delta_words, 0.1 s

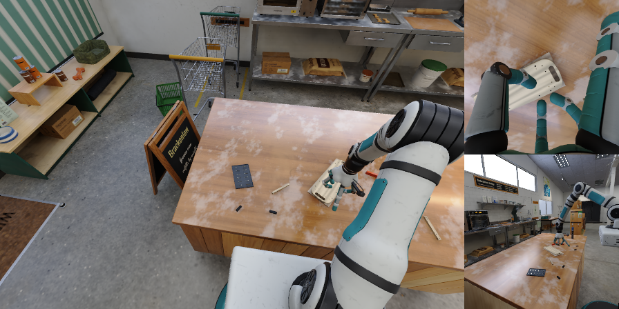R 478 837 467, 0 100 0, -78 0 62, 32, tips 0 -27 133, 113 -36 129, 13 18 133, -13 18 133, -113 -36 129. Base. Camera 944, 0 78 62, 100 0 0

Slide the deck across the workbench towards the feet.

R down 26 close 3t500503500i500500500m501500500r499500500l500500500 B500500500
